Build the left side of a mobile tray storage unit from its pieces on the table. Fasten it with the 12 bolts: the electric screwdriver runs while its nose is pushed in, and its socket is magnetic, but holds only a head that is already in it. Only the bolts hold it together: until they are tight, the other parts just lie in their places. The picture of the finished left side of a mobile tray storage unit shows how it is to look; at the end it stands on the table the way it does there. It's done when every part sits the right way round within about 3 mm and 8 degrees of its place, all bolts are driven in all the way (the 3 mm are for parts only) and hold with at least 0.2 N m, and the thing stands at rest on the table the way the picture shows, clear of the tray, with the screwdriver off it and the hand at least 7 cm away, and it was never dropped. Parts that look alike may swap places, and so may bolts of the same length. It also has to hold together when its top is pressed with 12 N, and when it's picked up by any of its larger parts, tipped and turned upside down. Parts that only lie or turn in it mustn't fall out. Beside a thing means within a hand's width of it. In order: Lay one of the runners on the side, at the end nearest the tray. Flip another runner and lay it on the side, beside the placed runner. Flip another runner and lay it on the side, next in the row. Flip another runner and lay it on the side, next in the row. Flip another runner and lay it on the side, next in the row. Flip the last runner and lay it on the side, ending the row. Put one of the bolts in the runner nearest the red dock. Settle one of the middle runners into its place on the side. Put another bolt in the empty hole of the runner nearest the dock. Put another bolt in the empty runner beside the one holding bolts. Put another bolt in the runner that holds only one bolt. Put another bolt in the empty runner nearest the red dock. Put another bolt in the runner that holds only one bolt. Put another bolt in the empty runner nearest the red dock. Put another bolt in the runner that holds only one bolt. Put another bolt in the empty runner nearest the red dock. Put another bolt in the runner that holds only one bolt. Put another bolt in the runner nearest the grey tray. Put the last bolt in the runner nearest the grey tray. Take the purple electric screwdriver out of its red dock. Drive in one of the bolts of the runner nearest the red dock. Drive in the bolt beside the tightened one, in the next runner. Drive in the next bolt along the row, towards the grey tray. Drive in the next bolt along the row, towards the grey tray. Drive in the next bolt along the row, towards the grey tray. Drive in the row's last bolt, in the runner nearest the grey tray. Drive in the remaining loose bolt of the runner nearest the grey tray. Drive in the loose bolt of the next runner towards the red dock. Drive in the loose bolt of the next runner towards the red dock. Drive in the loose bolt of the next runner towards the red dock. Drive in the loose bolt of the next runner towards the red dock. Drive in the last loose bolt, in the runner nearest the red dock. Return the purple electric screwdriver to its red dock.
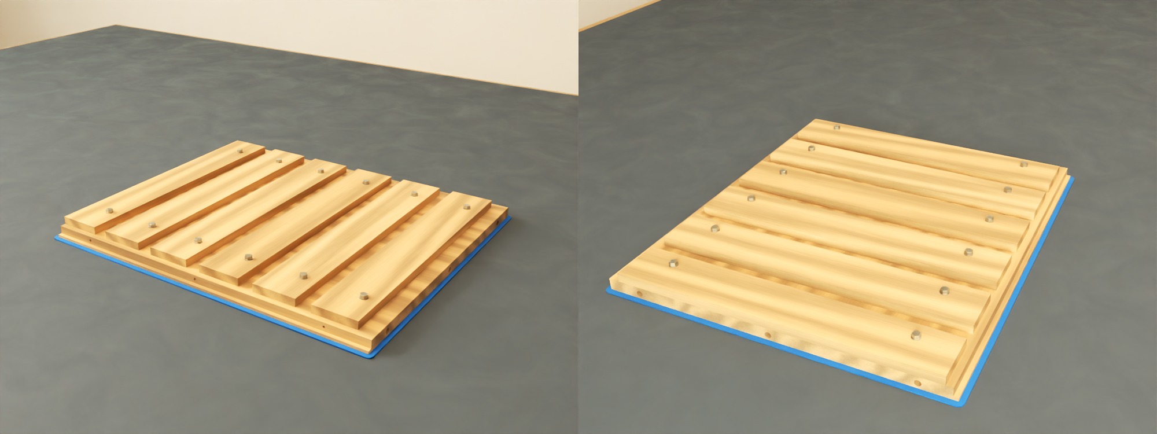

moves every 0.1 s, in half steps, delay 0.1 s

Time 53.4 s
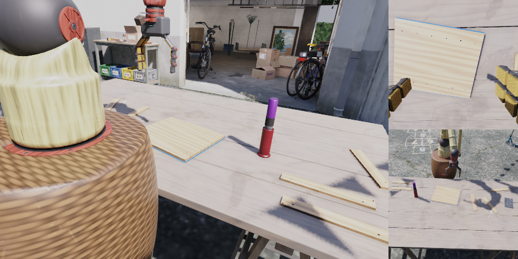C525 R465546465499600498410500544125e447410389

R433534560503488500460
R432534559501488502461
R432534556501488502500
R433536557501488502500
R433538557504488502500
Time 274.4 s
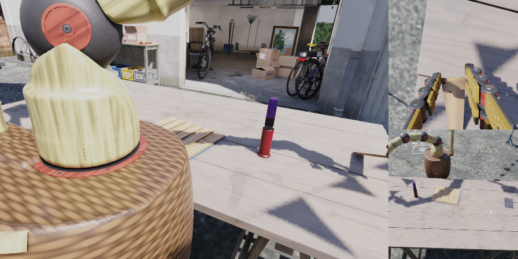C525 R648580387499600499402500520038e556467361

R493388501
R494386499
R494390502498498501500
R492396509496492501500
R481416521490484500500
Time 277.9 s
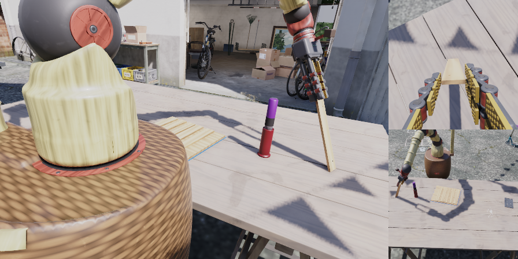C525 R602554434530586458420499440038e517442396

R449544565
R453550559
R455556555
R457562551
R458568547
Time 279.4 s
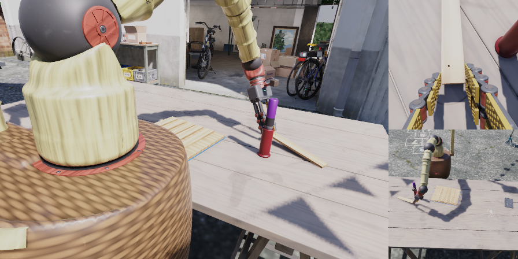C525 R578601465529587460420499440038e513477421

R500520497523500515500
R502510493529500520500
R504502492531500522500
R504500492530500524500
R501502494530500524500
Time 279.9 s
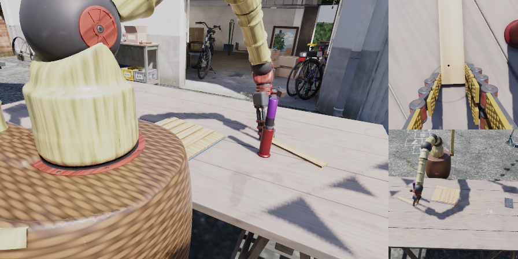C525 R579607465518595475420499440038e519473415

R503502495528500521500
R502504496523500515516
R502502496513500510500
hold
hold
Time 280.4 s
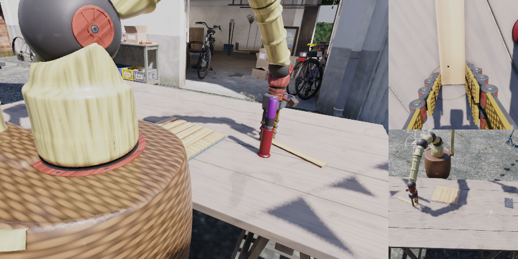C525 R580609464500600498420499440038e526469407

hold
hold
hold
hold
hold
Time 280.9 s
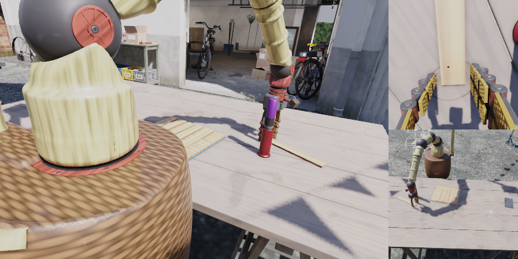C525 R580609464500600499420499440054e526469407

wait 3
R497494500
R499478498
R501458494500500500508
R513444474
R526446453
R542462435
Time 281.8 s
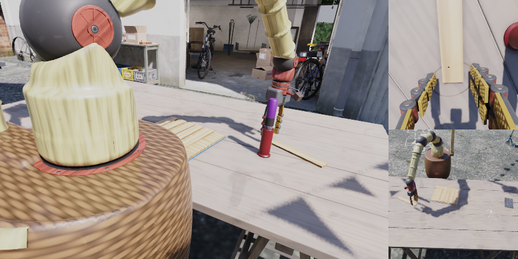C525 R582601461500600499420499440058e525464405

R552482421500500500500
R559490418
R562490421
R557488428
R548488435
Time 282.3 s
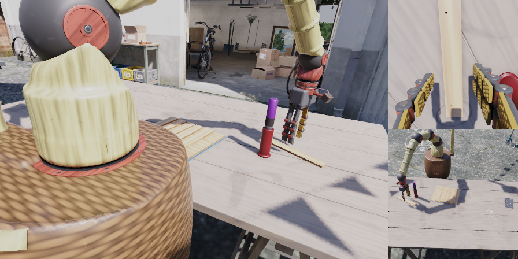C525 R597597441500600499420499440062e532459393

R535488451
R522488467
R510492484
hold
R497496500
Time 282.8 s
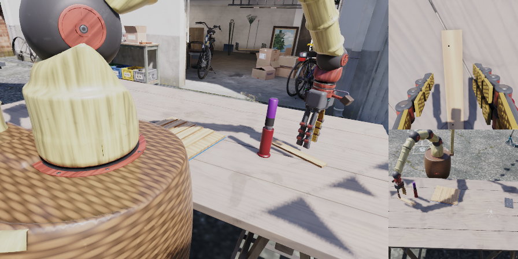C525 R604595431500600499420499440062e537458386

hold
hold
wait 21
R496498501500500500490
R491512505
R486526509
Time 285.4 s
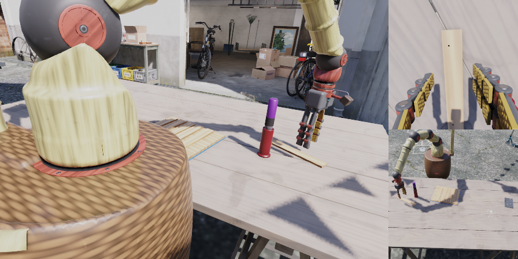C525 R604595432500600499420499440062e537458387

R483538514
R487540516
R489538509
R494528502
R496514498
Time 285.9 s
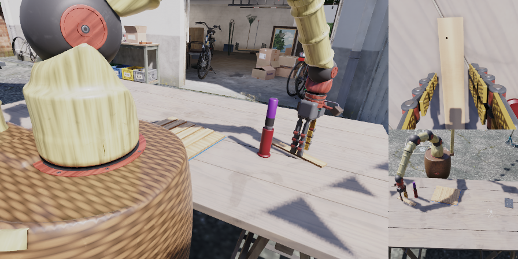C525 R601606435500600498420499440052e538465390

hold
hold
hold
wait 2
R500498500
hold
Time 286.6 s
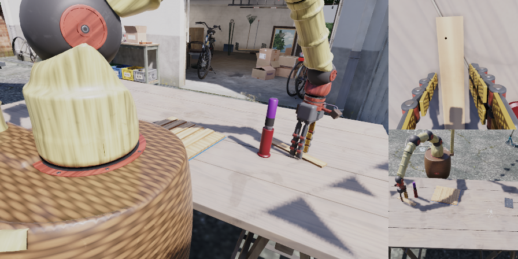C525 R601607435500600499420499440052e538466390

R498498501
R497500500
R497502500
R497504500
R499502498
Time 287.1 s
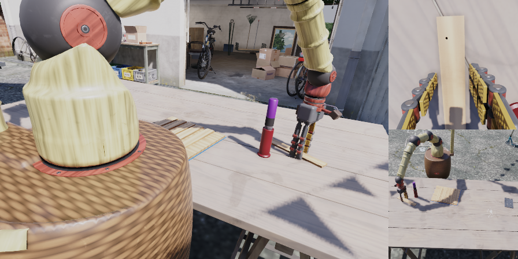C525 R601608435500600499420499440052e538467391

R499502498
R497496500
hold
hold
hold
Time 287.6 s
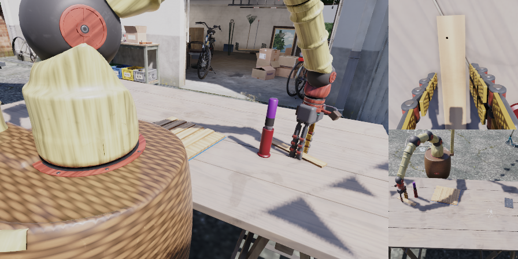C525 R602609435500600499420499440052e539468391

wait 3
R497496497
R497492497
R499488498
hold
hold
R497496500500500500479
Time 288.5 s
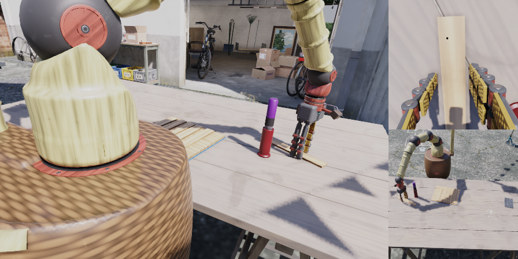C525 R602608435500600499420499440052e538467391

hold
hold
hold
hold
hold
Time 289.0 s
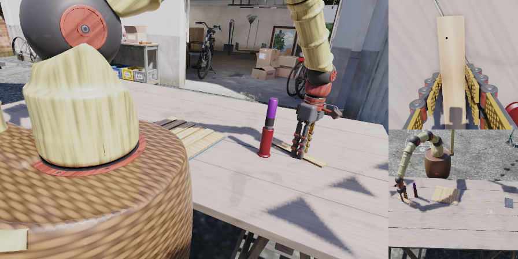C525 R602608435500600499420499440038e538467391

hold
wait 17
R496486498
R494468499
R492448506500498500500
R487436513500492500500
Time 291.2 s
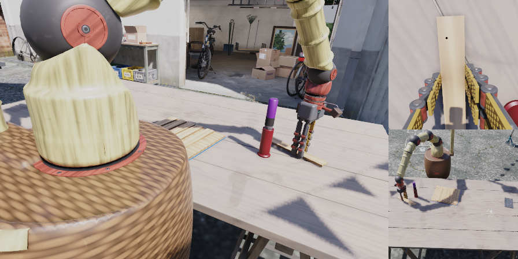C525 R601606435500600499420499440037e538465390

R473446533500480500500
R456466560500468500500
R442486578500458500500
R436494586500454500500
R435494582500454500500
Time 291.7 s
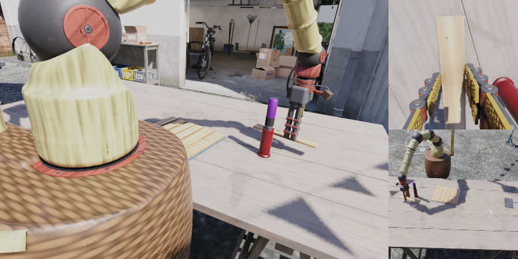C525 R593595447501600499435499424037e531459395

R434492577500454500500
R427490565501448502500
R415492554501444502500
R404494532503440500500
R395494508501440502500
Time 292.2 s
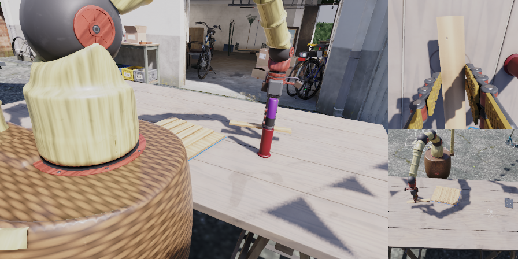C525 R575594466501600498477499403037e520458405

R394496484501442502500
R397498468500444500500
R400498463498446501500
R402496462498446501500
R405498459500446503500
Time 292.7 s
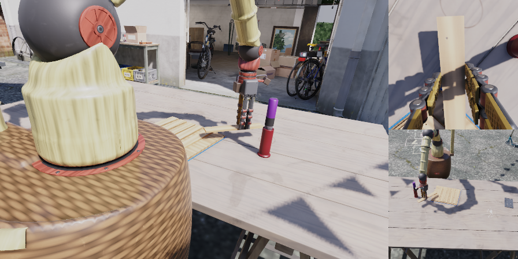C525 R548594463502600500530499404037e506447405

R405498456500446503500
R410498460498450501500
R418500463498454501500
R436510472498462501500
R458524483500474503500
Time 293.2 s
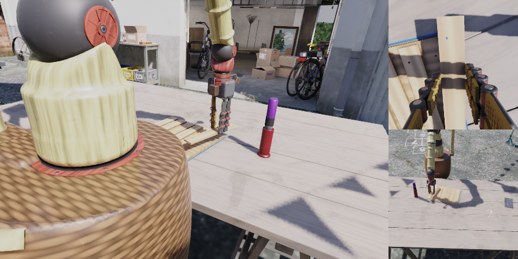C525 R523595453502600500570499429037e494438402

R478534489500486503500
R492534496
R497522500
hold
R500498497
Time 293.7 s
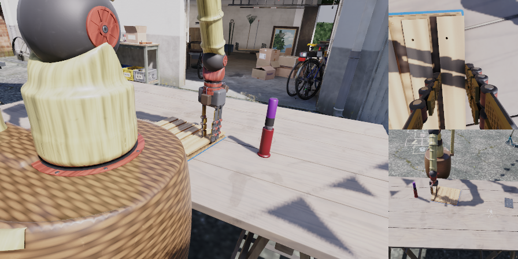C525 R517603452501600500579499438037e493442405

hold
hold
hold
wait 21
R497498497
R496500498500498500500
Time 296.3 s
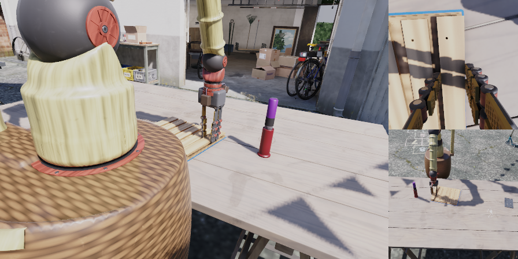C525 R517603452501600501579499438037e493442405

R496502498
R499502498
R499502498
R499504498
R500504497
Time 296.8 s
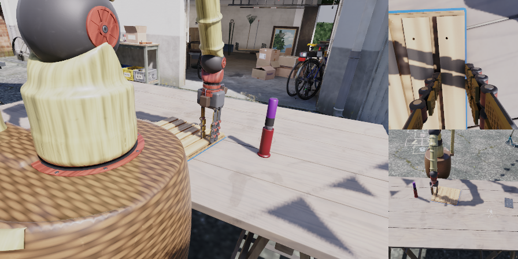C525 R516604452501600500579499439037e493443406

R500504497
R500496497
hold
hold
hold
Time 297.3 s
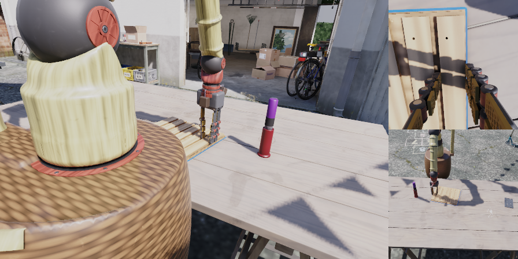C525 R516605452501600500579499439037e493443406

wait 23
R503498497
hold
R503500497
R500502497
R500504497
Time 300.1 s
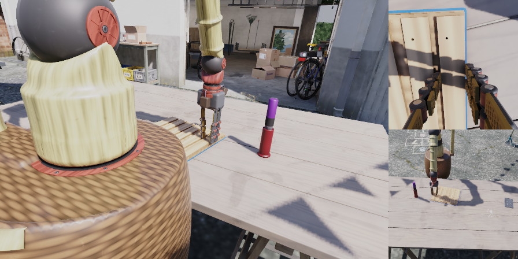C525 R516605452501600501579499439037e493444406

hold
R500496497
hold
hold
R499496498
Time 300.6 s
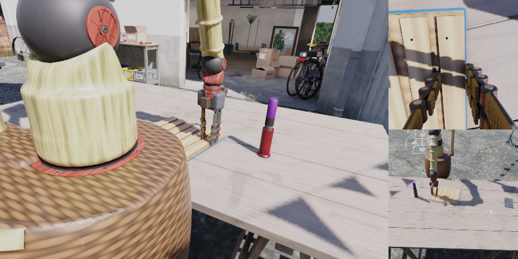C525 R517605452501600500579499439037e493444406

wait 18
R499496498500500500515
R499496498500500500504
hold
hold
R500494497
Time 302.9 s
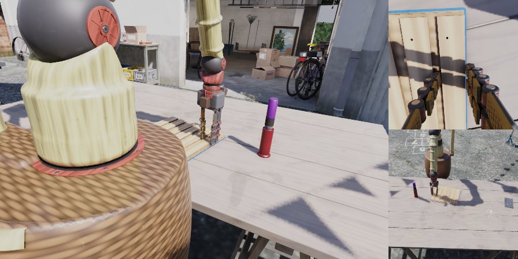C525 R516605452502600500579499439044e493444407

R502488496
R502482496
R500476497
R499474498
R500472500
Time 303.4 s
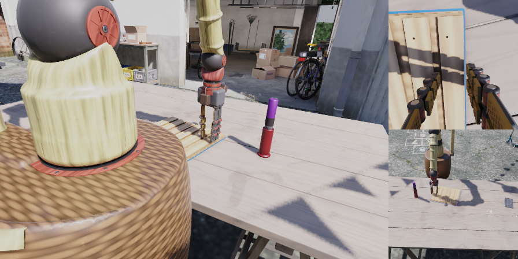C525 R516602451502600500579499439042e492442405

R501474502
R503482500
hold
hold
hold
hold
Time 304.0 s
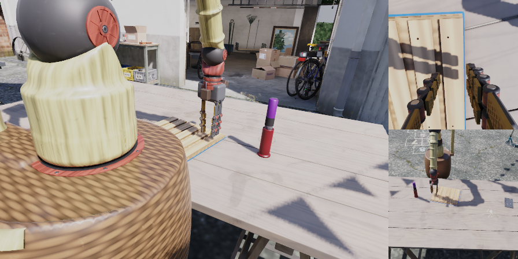C525 R517598452502600500579499439042e491439403

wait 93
B500503500
B500509500
B500517500
B500524500
B500531500
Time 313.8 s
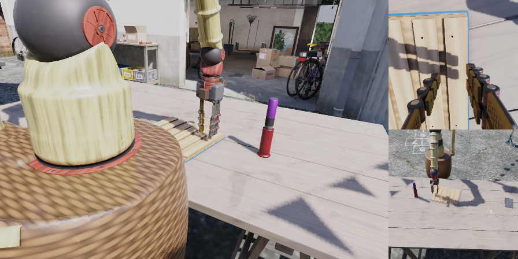C525 R514598453501600500579499439042e488439405

B500537500
B500544501
B500550501
R497496500 B500555501
B500559500
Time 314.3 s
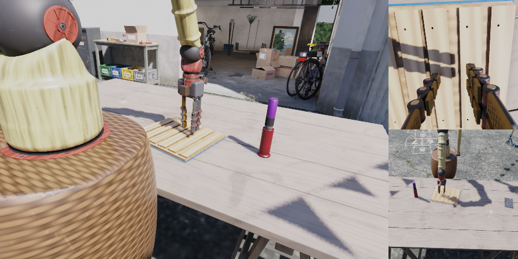C525 R498598462501600500579499439042e470439414

B500563500
B500566501
B499569501
B499571501
B500572501
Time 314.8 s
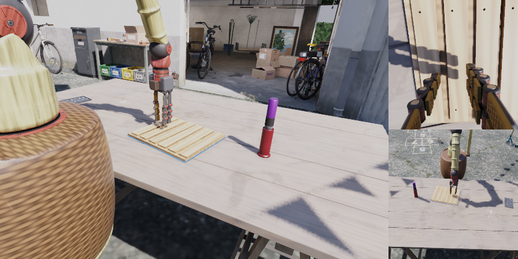C525 R468598477501600500579499439042e439439430

B500572501
B500571500
B500569500
B500567501
B499564501
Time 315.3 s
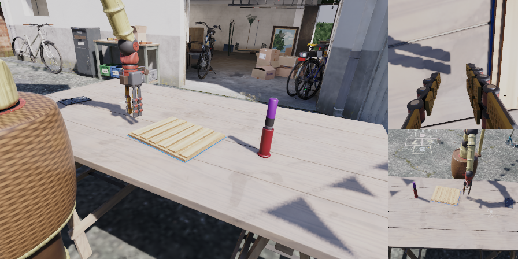C525 R430598496502600500579499439042e406439447

B500561500
B500556500
B500551501
B500546501
B500540500
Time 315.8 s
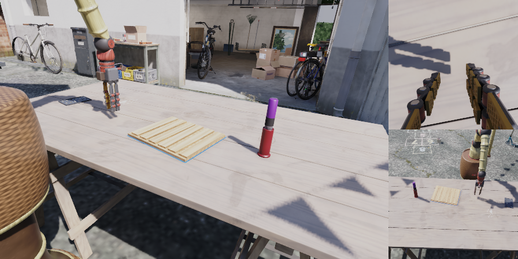C525 R402598510502600500580499439042e378439461

B500533500
B500526500
B500519500
B500511500
hold
